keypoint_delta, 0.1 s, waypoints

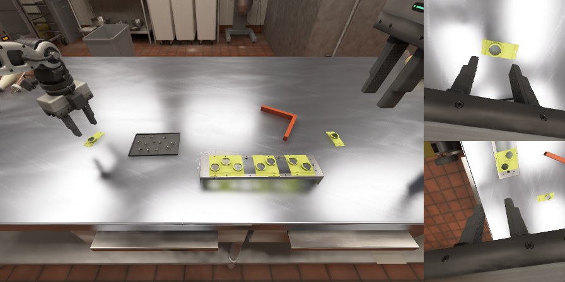R 256 148 254, 0 100 0, -1 0 100, 31. L -381 365 429, 0 100 0, 35 0 94, 48. Base. Head 0 45. Camera 431, 0 71 71, 100 0 0

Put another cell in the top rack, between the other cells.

R500501500500499500499500500 L494509503495500501502500498 B500500500 E499496
